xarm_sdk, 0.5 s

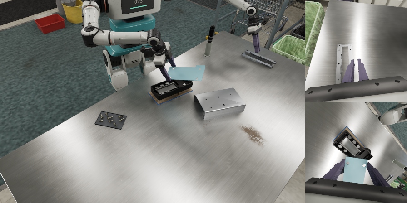R 509 27 936, 0 42 -91, -68 67 31, 86. L 463 723 861, 48 8 -87, 43 -89 15, 14. Base. Camera 1407 -530 1745, -64 32 -70, 44 90 1
right.set_servo_cartesian([509.0, 27.5, 935.9, 161.4, 16.3, -139.9])
right.set_gripper_position(572)
left.set_servo_cartesian([463.5, 722.8, 861.1, 170.3, -27.6, 30.1])
left.set_gripper_position(90)
base.move(0.0, 0.0, 0.0)

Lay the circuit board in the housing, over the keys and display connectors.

right.set_servo_cartesian([502.1, -8.3, 903.8, 178.8, 4.3, -101.1])
right.set_gripper_position(514)
left.set_servo_cartesian([452.8, 776.3, 851.4, 179.4, -32.0, 22.9])
left.set_gripper_position(59)
